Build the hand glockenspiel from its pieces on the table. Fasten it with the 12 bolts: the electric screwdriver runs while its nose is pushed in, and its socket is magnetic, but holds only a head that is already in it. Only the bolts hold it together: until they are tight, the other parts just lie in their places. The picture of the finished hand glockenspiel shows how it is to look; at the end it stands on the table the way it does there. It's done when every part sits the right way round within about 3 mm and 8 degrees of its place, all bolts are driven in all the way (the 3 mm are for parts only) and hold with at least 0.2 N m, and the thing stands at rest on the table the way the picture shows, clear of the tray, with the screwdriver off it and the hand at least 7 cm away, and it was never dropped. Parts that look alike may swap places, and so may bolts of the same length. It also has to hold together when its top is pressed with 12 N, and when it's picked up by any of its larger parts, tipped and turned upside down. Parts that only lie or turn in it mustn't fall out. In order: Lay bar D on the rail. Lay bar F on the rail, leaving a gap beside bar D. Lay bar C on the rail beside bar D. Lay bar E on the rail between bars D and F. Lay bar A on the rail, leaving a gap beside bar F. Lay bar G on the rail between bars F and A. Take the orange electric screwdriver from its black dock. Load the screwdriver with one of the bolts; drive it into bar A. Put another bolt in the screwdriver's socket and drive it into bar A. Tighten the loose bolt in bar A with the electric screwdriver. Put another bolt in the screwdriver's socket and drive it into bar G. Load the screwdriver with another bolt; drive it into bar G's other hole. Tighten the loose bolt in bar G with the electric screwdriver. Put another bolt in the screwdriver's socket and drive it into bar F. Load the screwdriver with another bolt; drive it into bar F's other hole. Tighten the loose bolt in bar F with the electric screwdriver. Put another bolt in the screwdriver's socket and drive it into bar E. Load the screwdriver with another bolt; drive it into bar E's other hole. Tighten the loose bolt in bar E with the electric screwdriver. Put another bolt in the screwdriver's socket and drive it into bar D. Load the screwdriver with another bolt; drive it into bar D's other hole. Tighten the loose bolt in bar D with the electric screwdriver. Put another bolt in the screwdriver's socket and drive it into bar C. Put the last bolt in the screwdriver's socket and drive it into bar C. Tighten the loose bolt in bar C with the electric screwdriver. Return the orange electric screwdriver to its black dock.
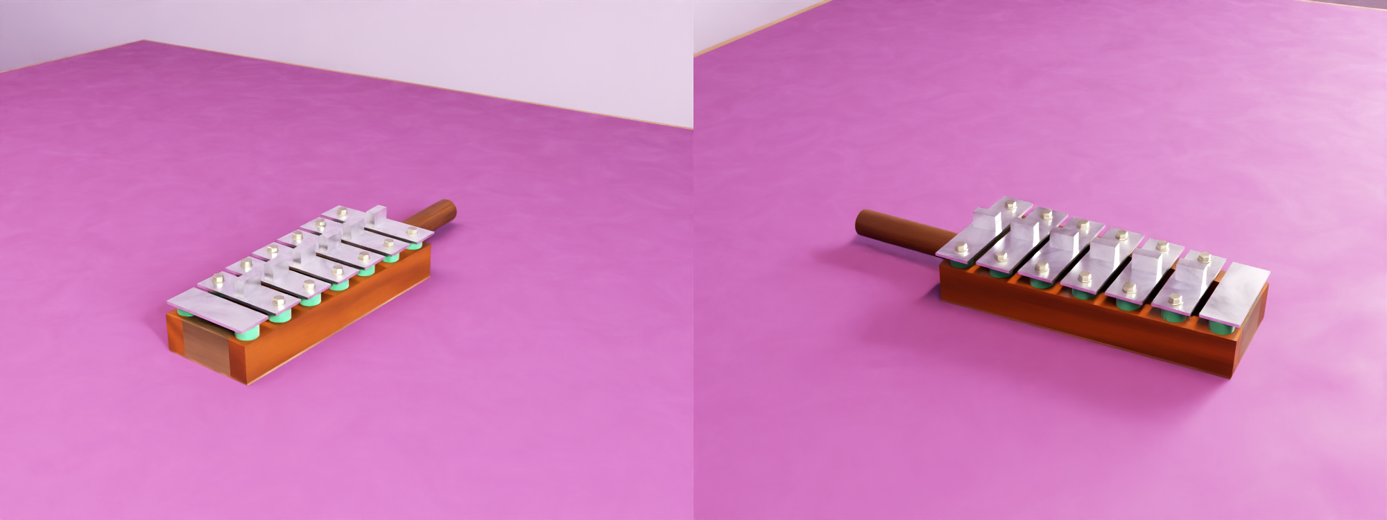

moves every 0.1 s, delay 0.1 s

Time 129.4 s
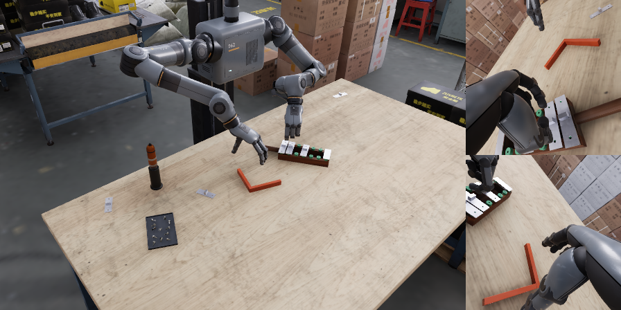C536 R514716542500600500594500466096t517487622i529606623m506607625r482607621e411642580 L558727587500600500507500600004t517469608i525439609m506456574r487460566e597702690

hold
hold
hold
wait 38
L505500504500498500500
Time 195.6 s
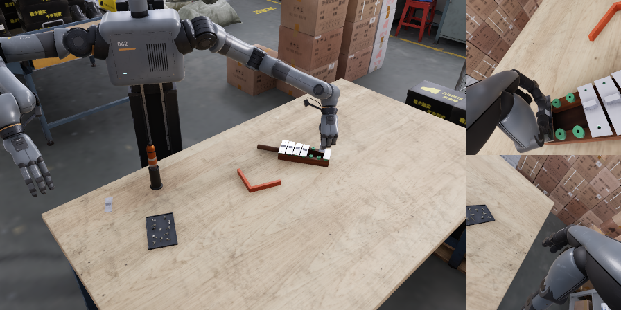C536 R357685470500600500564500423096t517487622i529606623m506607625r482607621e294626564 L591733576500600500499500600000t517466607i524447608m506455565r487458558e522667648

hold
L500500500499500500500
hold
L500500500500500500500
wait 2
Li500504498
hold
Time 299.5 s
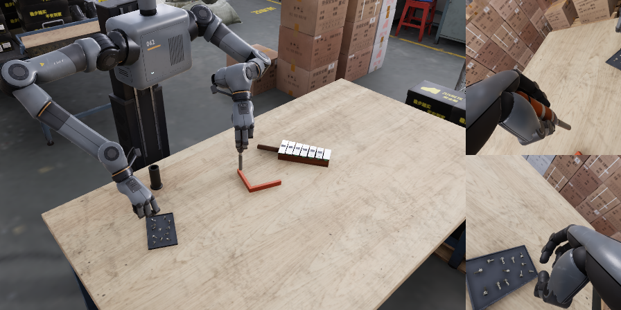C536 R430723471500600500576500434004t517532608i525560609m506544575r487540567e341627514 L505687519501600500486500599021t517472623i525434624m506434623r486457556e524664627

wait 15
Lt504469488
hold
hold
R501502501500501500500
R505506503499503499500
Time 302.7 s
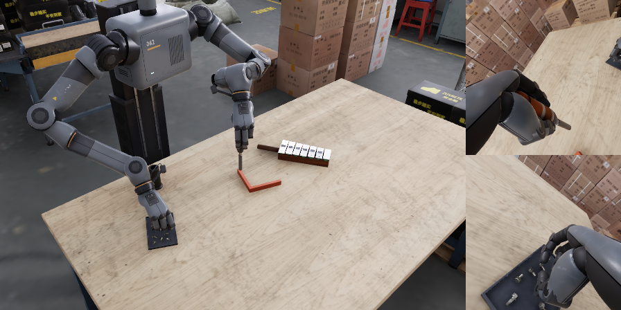C536 R442744477509599493555490417004t517532608i525560609m506544575r487540567e344667526 L505687519501600500486500599021t518472623i525434624m506434623r486457556e524664627

Lt503469488
hold
hold
hold
hold
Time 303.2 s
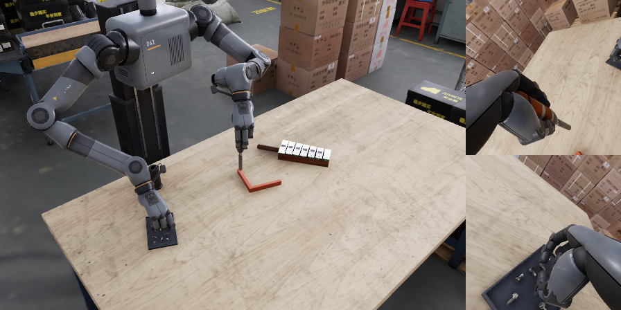C536 R442744477509599493555490417004t517532608i525560609m506544575r487540567e344667526 L505687519501600500486500599021t517472623i525434624m506434623r486457556e524664627

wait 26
R500500501501501499500
R501503502504501496500
R501505502507501494500
R501506502509501494500
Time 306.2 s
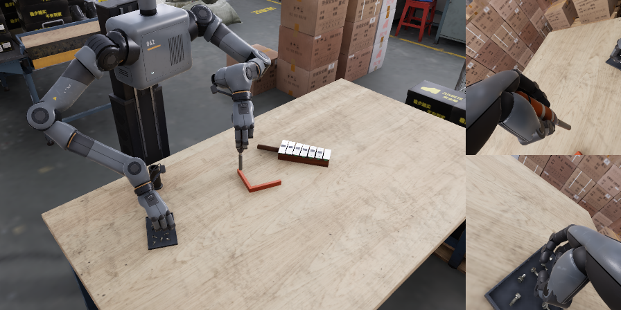C536 R443746478514599499554492416004t517532608i525560609m506544575r487540567e344668526 L505687519501600500486500599021t517472623i525434624m506434623r486457556e524664627

R501506501509501494500
R500506500508501493500
R499506499506501494500
R499506500503500497500
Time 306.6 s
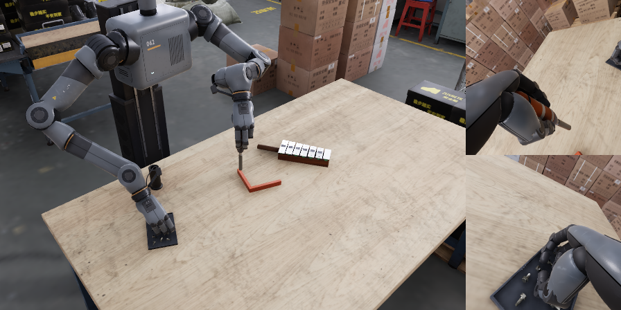C536 R443748478523597511552497415004t517532608i525560609m506544575r487540567e343667526 L505687519501600500486500599021t517472623i525434624m506434623r486457556e524664627

R500505501
R500504501
hold
R500502500
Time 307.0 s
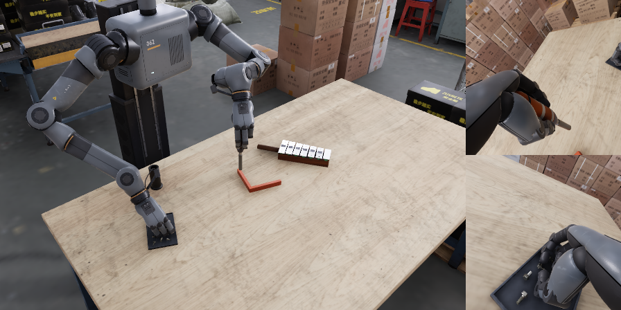C536 R443749478524597511552497415003t517533607i525560609m506544575r487540567e344668526 L505687519501600500486500599021t517472623i525434624m506434623r486457556e524664627

R500501500
hold
Ri500499500
Rt501503500i500497499m500500498r500500499 Li499514496
Rt501504499i500495498m500500497r500500497
Rt501504499
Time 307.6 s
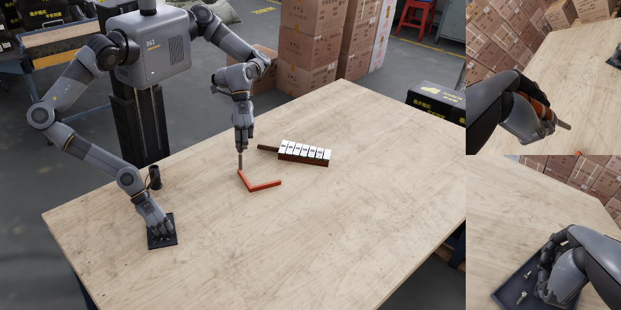C536 R443749478524597511552497415001t518534607i525558608m506544574r487540566e344668526 L505687519501600500486500599021t517472623i525434624m506434623r486457556e524664627

Rt500503499m500500497r500500497
Rt500502500i500498500m500500497r500500497
Rt500502500m500500497r500500497
Rt500502500i500498500m500500497r500500497
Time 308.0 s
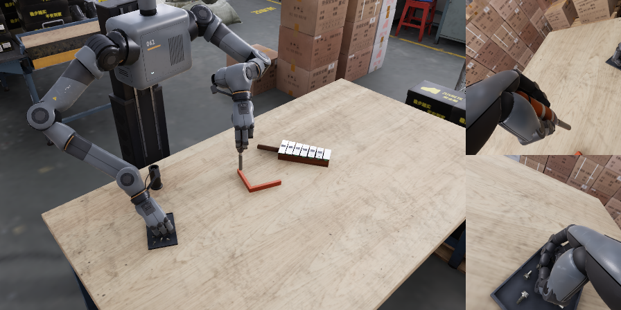C536 R443750478523597511552497415000t518538606i525555607m506544570r487540562e344668526 L505687519501600500486500599021t517472623i525434624m506434623r486457556e524664627

R500501500t500503500m500500497r500500497
Ri500498500m500500497
Ri500498499m500500497r500501498
Ri500497499m500500497
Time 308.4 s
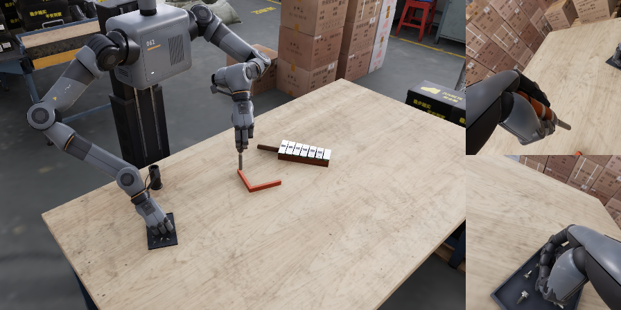C536 R443750478524597511552497415000t518539606i525554608m506544567r487540559e344668526 L505687519501600500486500599021t517472623i525434624m506434623r486457556e524664627

Rt500502500r500501499
Rm500501498r500501499
Rr500501499
Rt500503499i500497498r500501499
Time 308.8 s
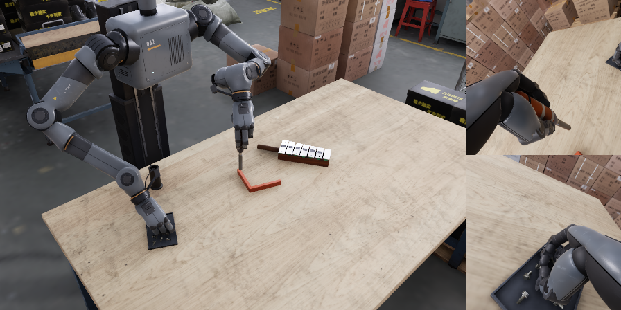C536 R443750478524597511552497415000t518539606i525553608m506545564r487542557e344668526 L505687519501600500486500599021t517472623i525434624m506434623r486457556e524664627

Rr500501499
hold
hold
hold
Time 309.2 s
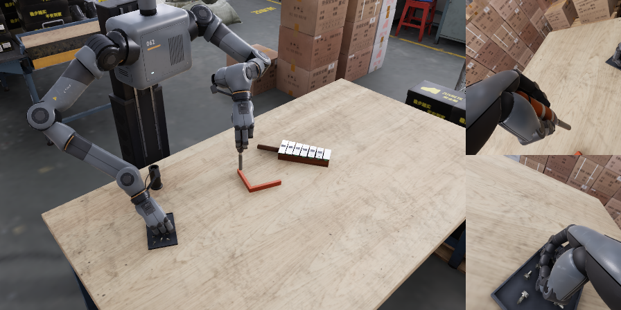C536 R443750478523597511552497415000t518540606i525553608m506545563r486543556e344668526 L505687519501600500486500599021t517472623i525434624m506434623r486457556e524664627

hold
hold
hold
Re506543546
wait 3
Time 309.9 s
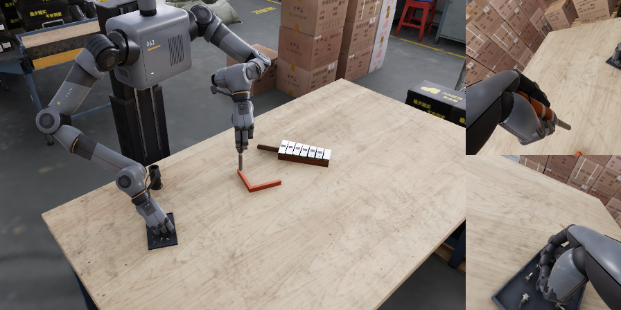C536 R443750478524597511552497415000t518540606i525554608m506545563r486543556e345678538 L505687519501600500486500599021t517472623i525434624m506434623r486457556e524664627

hold
hold
hold
Li499515495
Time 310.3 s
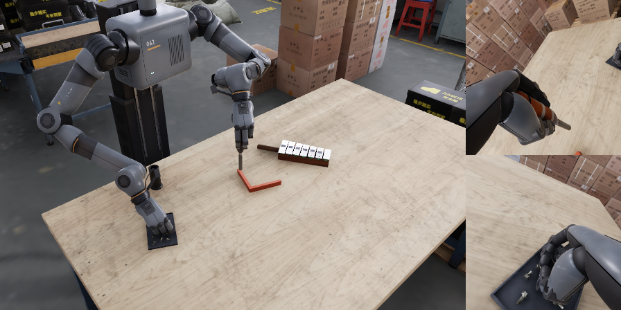C536 R443750478523597511552497415000t518540606i525554608m506545563r486543556e345678538 L505687519501600500486500599021t517472623i525434624m506434623r486457556e524664627

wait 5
Rt501502500
hold
hold
hold
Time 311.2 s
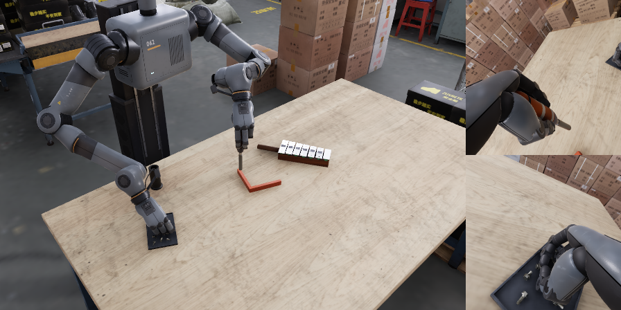C536 R443750478523597511552497415000t518540606i525554608m506545563r486543556e345678538 L505687519501600500486500599021t517472623i525434624m506434623r486457556e524664627

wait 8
Ri500496498
hold
R499500500
hold
hold
R500499501
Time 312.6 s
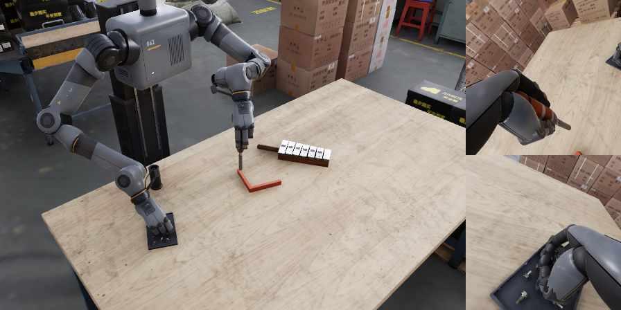C536 R443750478523597511552497415000t518540606i525553608m506545563r486543556e345678538 L505687519501600500486500599021t517472623i525434624m506434623r486457556e524664627

hold
R500496500
R500493500
R501487500501500500500
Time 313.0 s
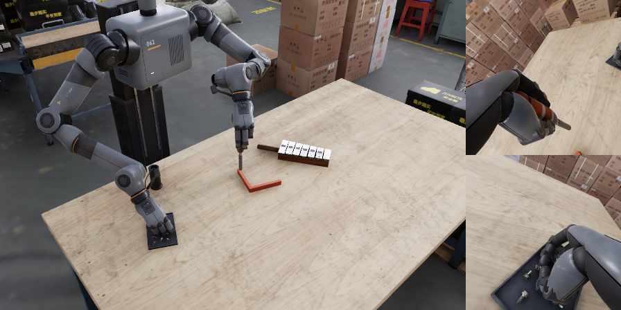C536 R443749478523597511552497415000t518540606i525553608m506545563r486543556e344678538 L505687519501600500486500599021t517472623i525434624m506434623r486457556e524664627

R503480499
R511475497504499498500m500499501r500500501
R520474496507499497500m500499502r500499502
R528470493509498496500
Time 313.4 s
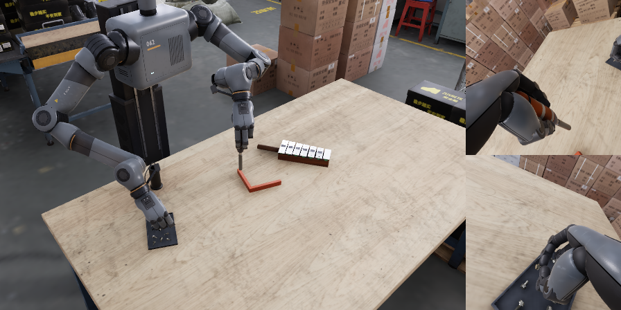C536 R446740477525596516553500415000t518540607i525553608m506545564r486543557e345673531 L505687519501600500486500599021t517472623i525434624m506434623r486457556e524664627

R533466492511498495500m500500502
R535464492512498494500
R536465493512497494500
R538469496515497493500
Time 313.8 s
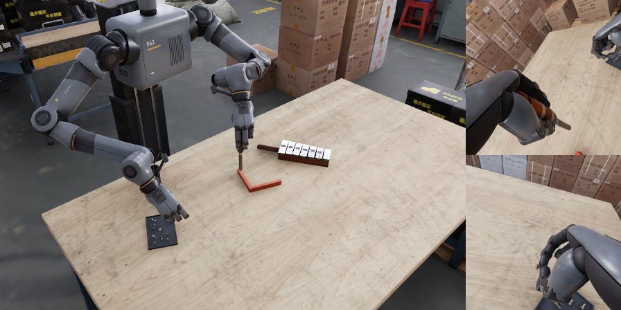C536 R461725475532589532555510417000t518540607i525553608m506544566r487542558e353668519 L505687519501600500486500599021t517472623i525434624m506434623r486457556e524664627

R541474500519496492500
R543482506523495490500
R544490512526495489500r500500501
R543497517527495488500
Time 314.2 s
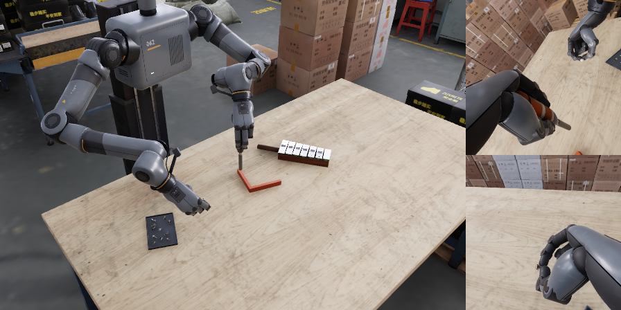C536 R480715477539570559563526427000t518540607i525553608m506544566r487542558e369670511 L505687519501600500486500599021t517472623i525434624m506434623r486457556e524664627

R541503521528495488500
R535510526528495489500
R529517531528495490500
R519524537525496491500
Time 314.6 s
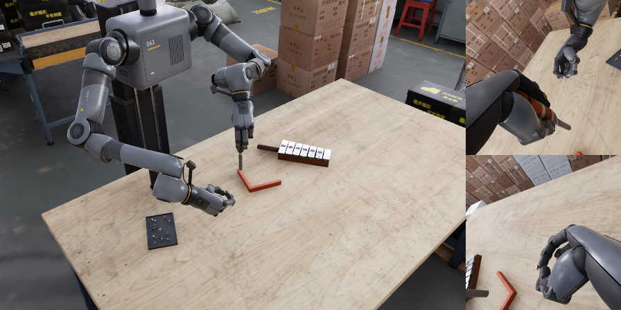C536 R497716488542532585574542448000t518540607i524553608m506544566r487542559e388679514 L505687519501600500486500599021t517472623i525434624m506434623r486457556e524664627

R510529540522497492500
R503526537518497493500 L499499501
R501521534514497495500
R503512530509499497500
